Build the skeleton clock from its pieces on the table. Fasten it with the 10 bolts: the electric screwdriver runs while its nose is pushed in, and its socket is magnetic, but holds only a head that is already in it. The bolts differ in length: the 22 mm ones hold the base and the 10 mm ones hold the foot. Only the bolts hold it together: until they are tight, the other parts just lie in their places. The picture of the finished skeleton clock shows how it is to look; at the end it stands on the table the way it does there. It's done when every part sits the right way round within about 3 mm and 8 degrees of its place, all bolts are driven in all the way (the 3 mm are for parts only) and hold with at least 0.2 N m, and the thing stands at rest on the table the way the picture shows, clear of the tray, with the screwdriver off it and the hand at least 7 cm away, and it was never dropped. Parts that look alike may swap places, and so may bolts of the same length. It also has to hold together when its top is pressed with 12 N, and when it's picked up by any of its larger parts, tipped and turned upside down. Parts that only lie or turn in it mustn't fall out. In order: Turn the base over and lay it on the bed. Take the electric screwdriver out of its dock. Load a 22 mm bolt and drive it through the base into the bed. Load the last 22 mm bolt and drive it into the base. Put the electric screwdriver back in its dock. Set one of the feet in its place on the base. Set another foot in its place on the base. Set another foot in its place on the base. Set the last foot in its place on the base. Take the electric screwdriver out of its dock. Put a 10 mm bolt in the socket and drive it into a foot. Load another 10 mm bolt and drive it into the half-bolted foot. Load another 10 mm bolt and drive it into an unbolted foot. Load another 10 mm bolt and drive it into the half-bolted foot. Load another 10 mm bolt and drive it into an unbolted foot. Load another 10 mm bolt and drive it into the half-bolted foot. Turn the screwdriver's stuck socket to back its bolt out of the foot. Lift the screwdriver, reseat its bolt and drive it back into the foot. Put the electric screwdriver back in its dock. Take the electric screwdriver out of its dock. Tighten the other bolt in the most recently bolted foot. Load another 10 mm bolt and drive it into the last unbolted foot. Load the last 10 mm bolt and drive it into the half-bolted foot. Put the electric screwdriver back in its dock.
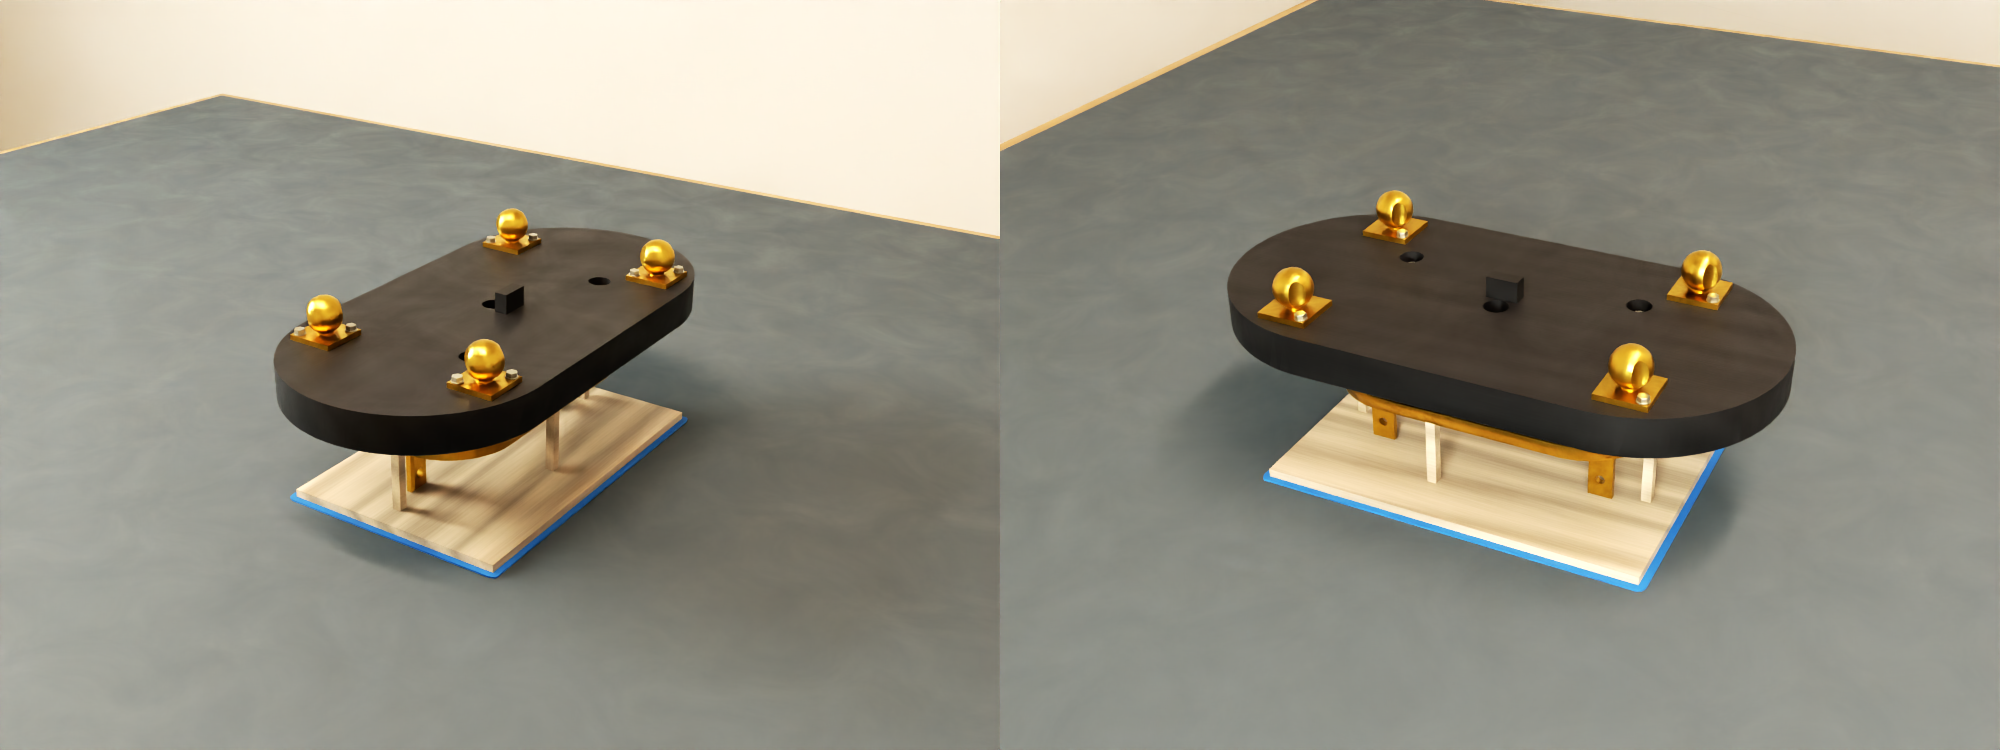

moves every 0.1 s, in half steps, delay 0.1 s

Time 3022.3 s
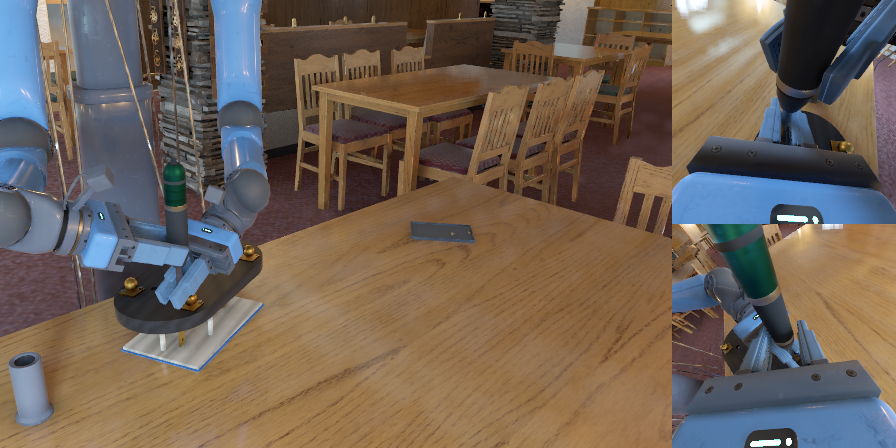C523 R448589449578538549546519413037e375567495 L443608445460544420409492541014e454572569

hold
hold
hold
hold
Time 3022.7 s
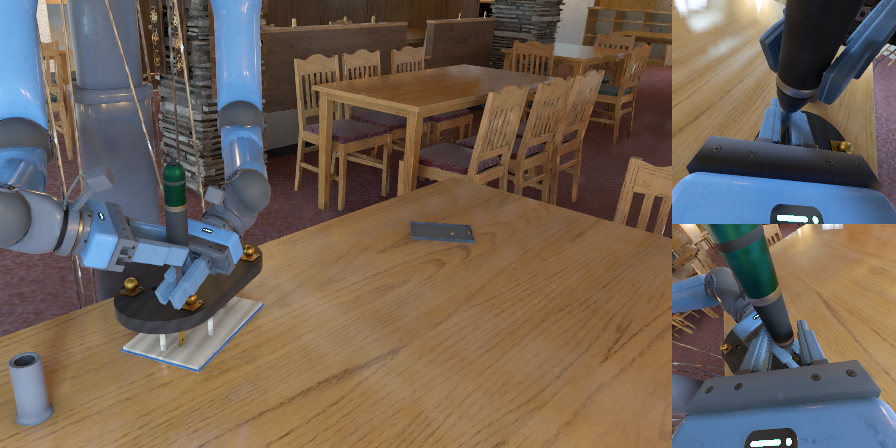C523 R448589449578538550546519413037e375567495 L443608445459544420409491541014e454572569

hold
hold
hold
hold
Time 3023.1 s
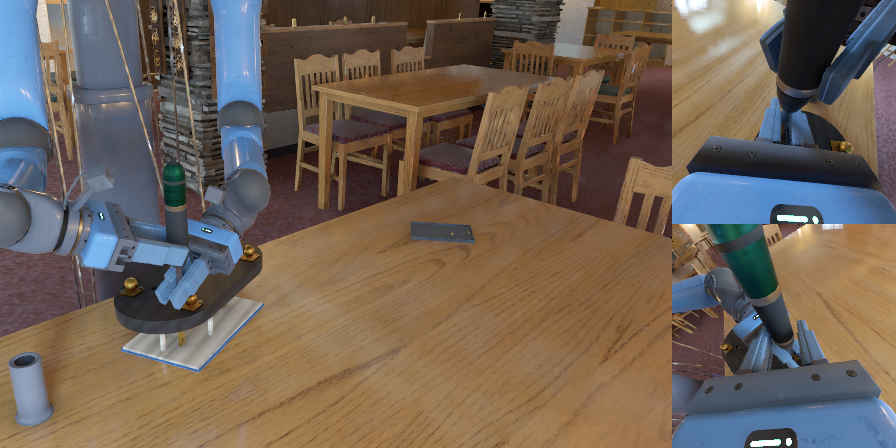C523 R448589449578538550546519413037e375567494 L443608445459544420409491541014e454572569

R502502498498500500505 L501502494500500498514
R502502502494500501500 L501502494500500498511
R501502506490502500512
R501502508488502500500
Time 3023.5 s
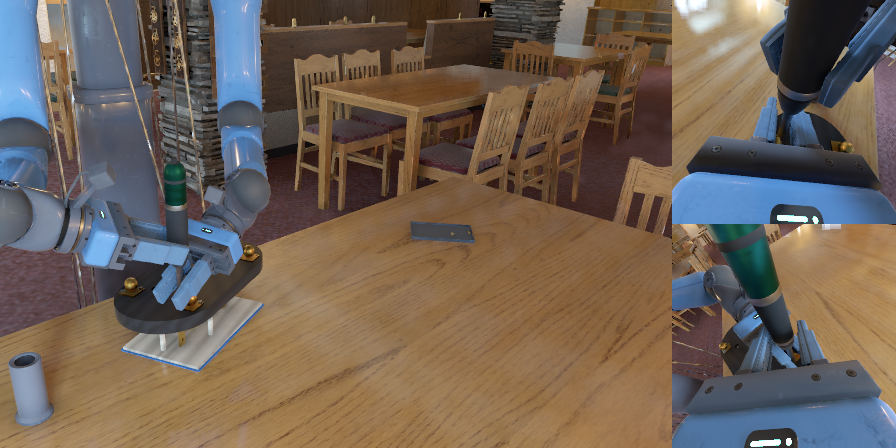C523 R448589449578539548546517413037e375567495 L443608444459544420409492541028e454572569

R502500512488500502523 L498500500498506500500
R504498514488500504500 L495498505498518502500
R504498512492500503500 L493496507499528504500
R501500506496500503500 L493496507499532504500
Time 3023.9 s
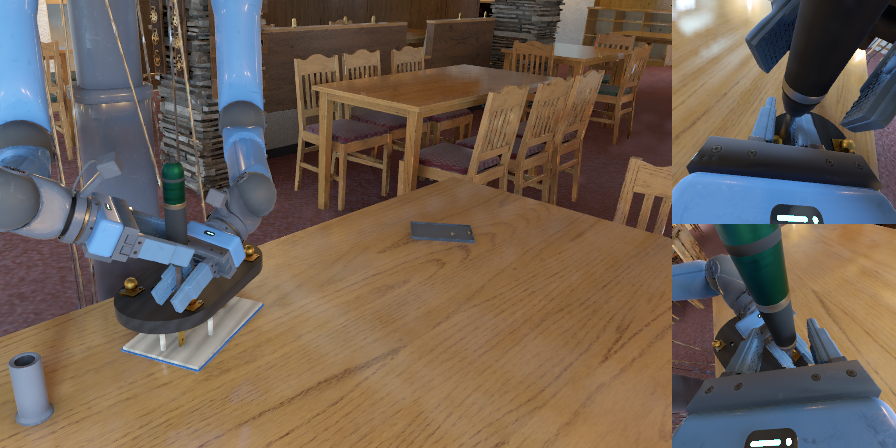C523 R449589452578545544545510411062e374569499 L443608444452543423413491549025e455571567

L493498505499532506500
L493498505499532506500
L493498507497532505500
L495498507497532505500
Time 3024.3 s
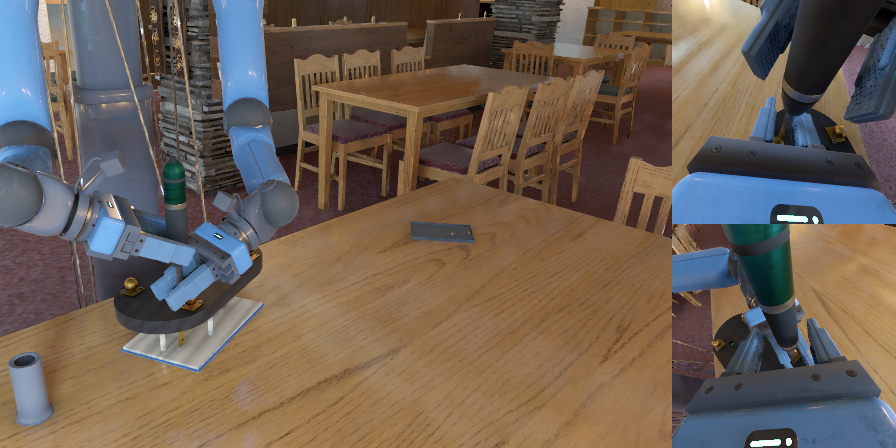C523 R449589452577546544545509411062e374569500 L441607445433539437428489569025e459569559

L493498507499532504500
L493498507499532504500
L493500509499532504500
L495500509499532504500
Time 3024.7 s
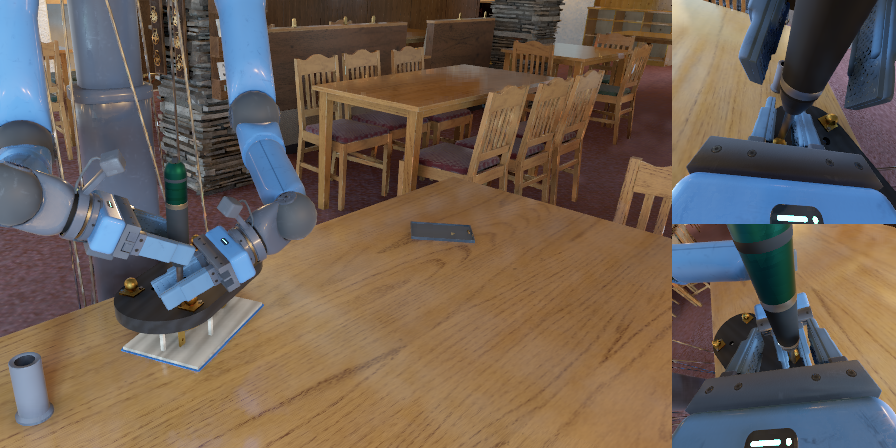C523 R449589452577546544545509411062e374569500 L440607447419535454447489584025e464563548

L495498507499526504500
hold
hold
hold
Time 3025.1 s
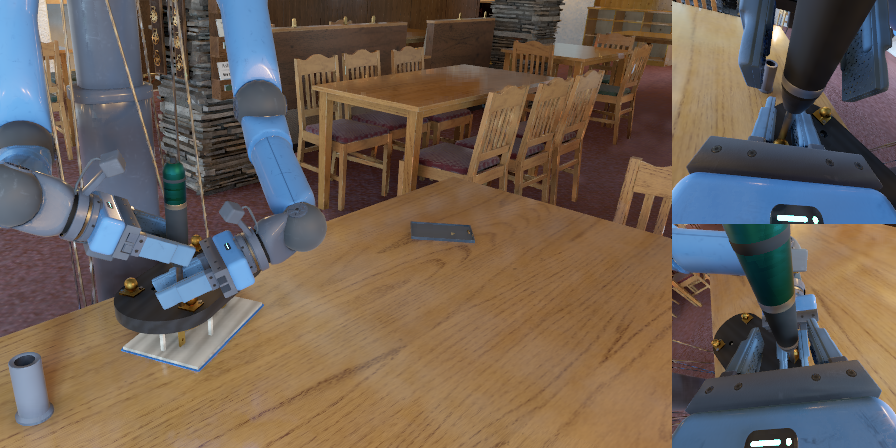C523 R449589452577546544545509411062e374569500 L439607448412533466460489591025e468556538

hold
hold
hold
hold
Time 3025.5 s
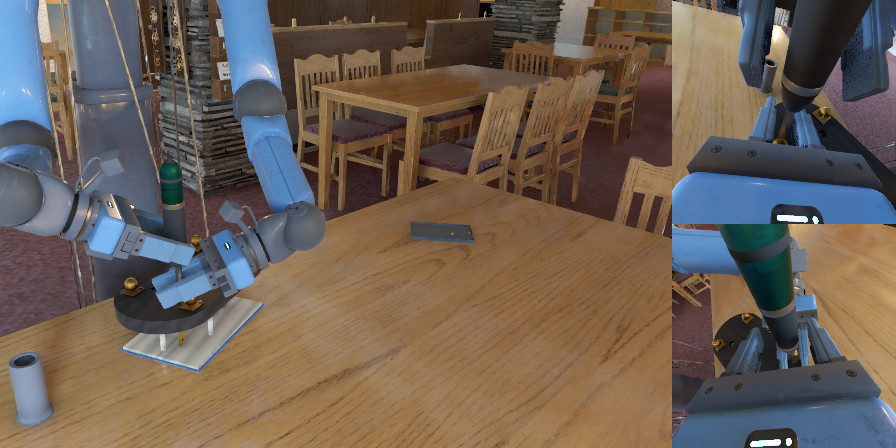C523 R449589452577546544545509411062e374569500 L439607448412533466460489591025e468556538

hold
hold
hold
hold
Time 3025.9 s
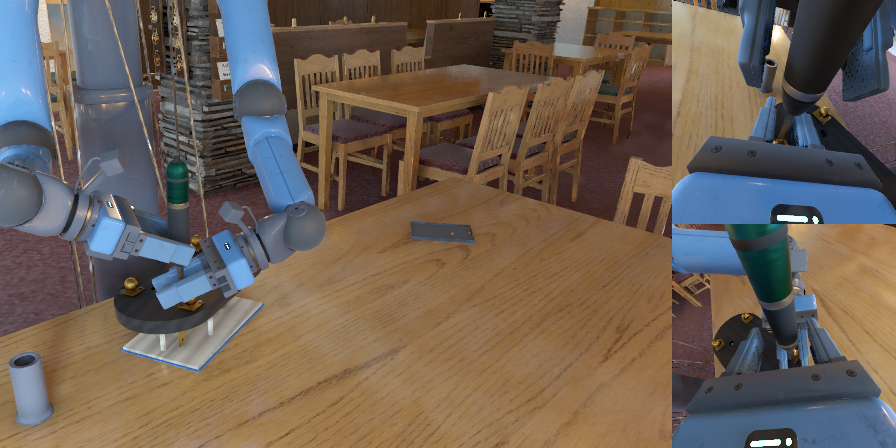C523 R449589452577546544545509411062e374569500 L439607448412533466460489591025e468556538

hold
hold
hold
hold
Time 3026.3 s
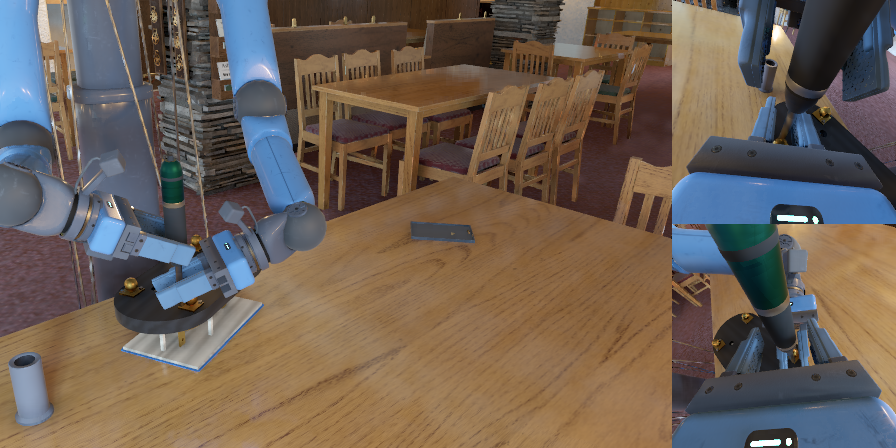C523 R449589452577546544545509411062e374569500 L439607448412533466460489591025e468556538

hold
hold
hold
hold
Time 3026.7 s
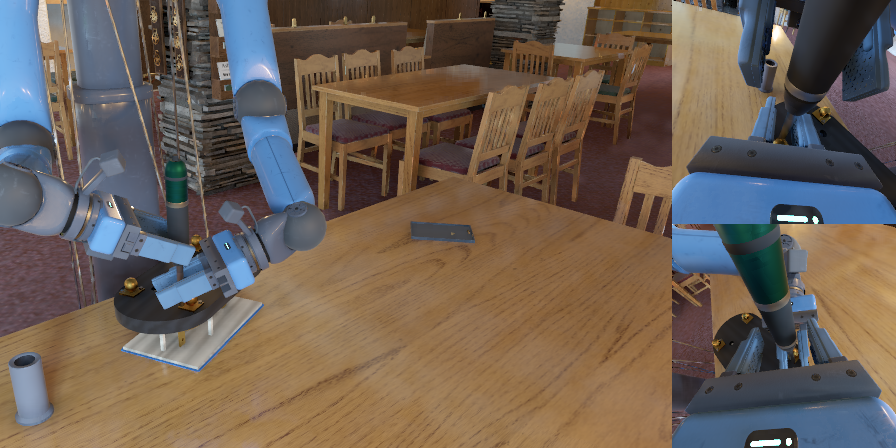C523 R449589452577546544545509411062e374569500 L439607448412533466460489591025e468556538

hold
hold
hold
hold
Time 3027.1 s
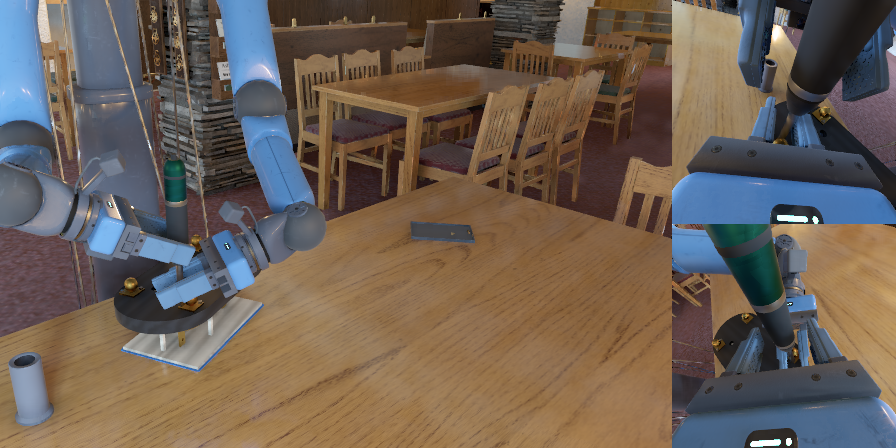C523 R449589452577546544545509411062e374569500 L439607448412533466460489591025e468556538

hold
hold
hold
hold
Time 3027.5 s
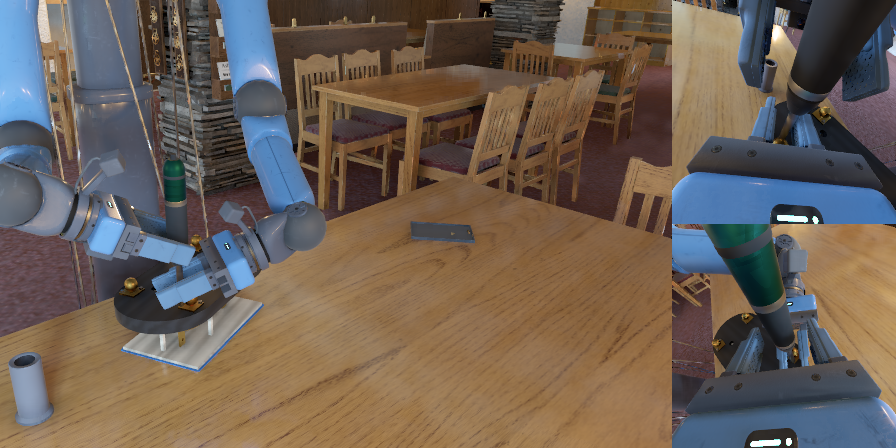C523 R449589452577546544545509411062e374569500 L439607448412533466460489591025e468556538

hold
hold
hold
hold
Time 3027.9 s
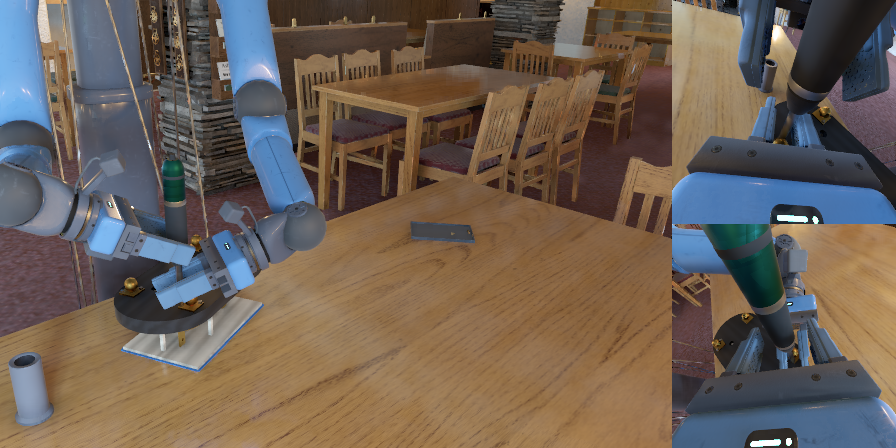C523 R449589452577546544545509411062e374569500 L439607448412533466460489591025e468556538

hold
hold
hold
hold
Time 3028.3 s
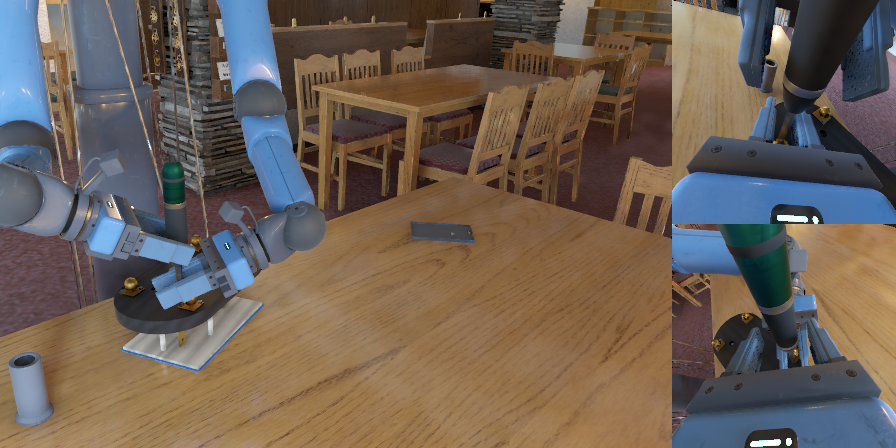C523 R449589452577546544545509411062e374569500 L439607448412533466460489591025e468556538

hold
hold
hold
hold
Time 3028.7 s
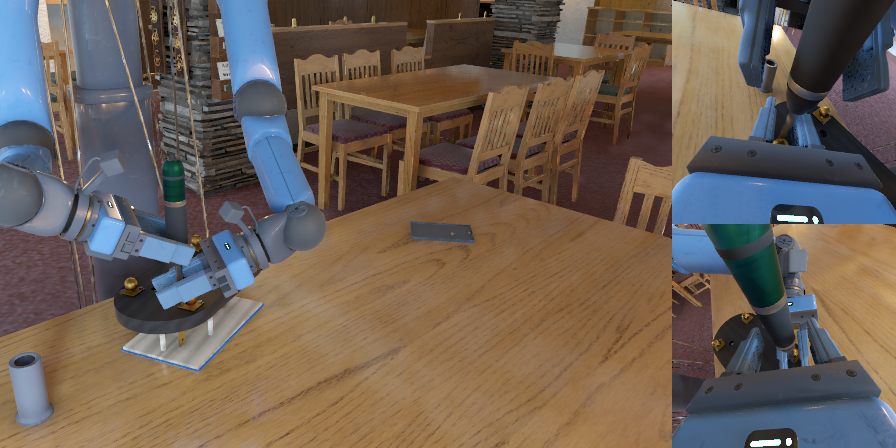C523 R449589452577546544545509411062e374569500 L439607448412533466460489591025e468556538

hold
hold
hold
hold
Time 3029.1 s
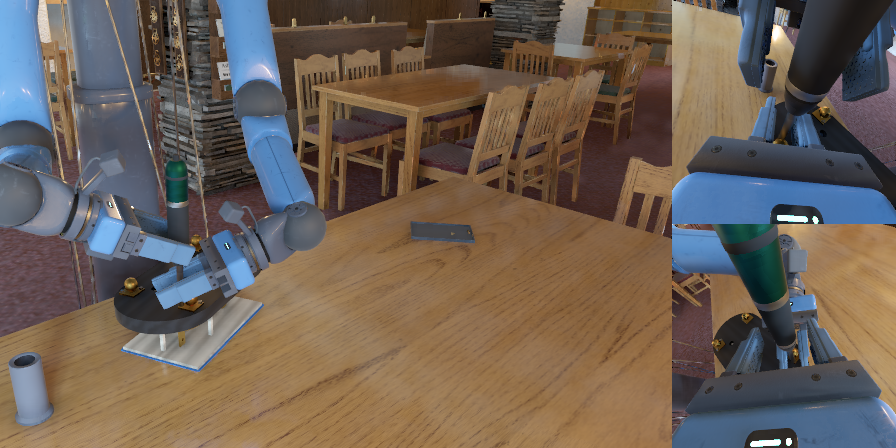C523 R449589452577546544545509411062e374569500 L439607448412533466460489591025e468556538

hold
hold
L500500500500496500503
L502500498500484498503
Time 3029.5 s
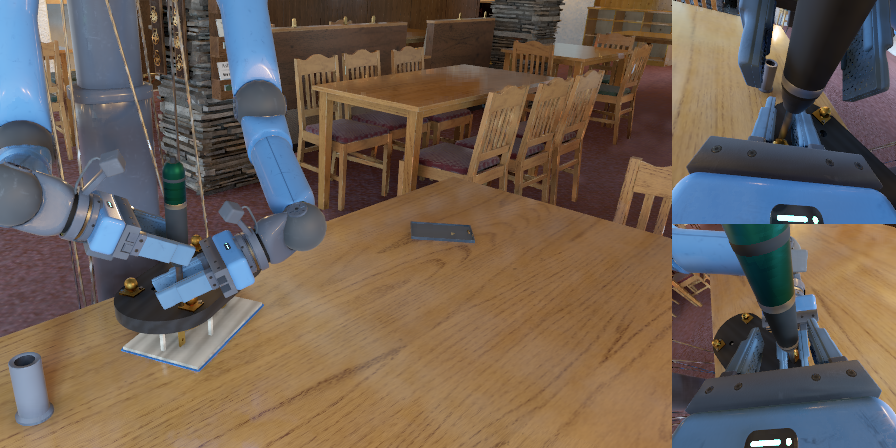C523 R449589452577546544545509411062e374569500 L439607448412533465460489591025e468556538

L503500495500474498503
L503500495500470498503
L505500493500468498503
L505500493498468498503
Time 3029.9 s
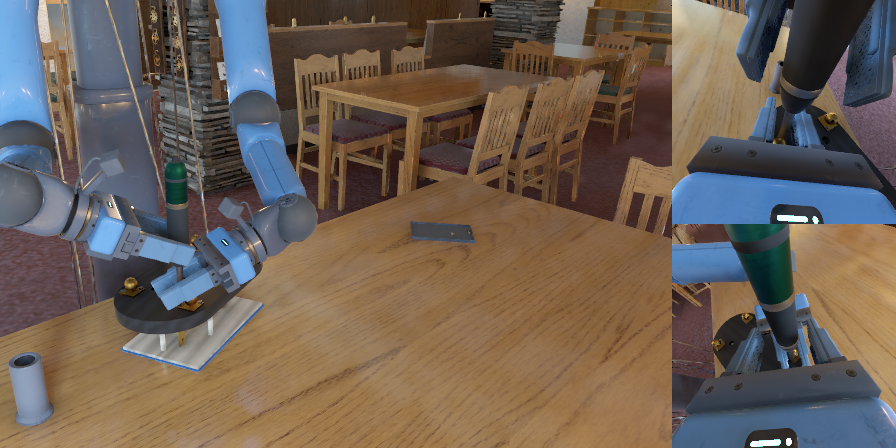C523 R449589452577546544545509411062e374569500 L440607447421535449443489581025e464563548

L505500493498468498503
L507500495500466500503
L509498495500468500496
L507498495500468498500
